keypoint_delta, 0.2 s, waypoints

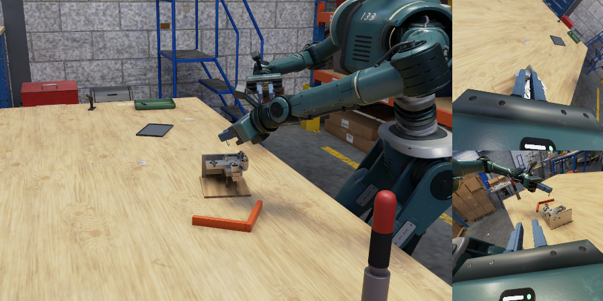R 122 311 1495, -1 16 -99, -99 10 3, 20. L 5 352 1209, -62 47 63, 58 -25 77, 11. Base. Camera 1267, 0 31 95, 100 -1 0

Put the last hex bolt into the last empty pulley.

R505499506501500501501500501 L503508489500487507502482517 B500500500
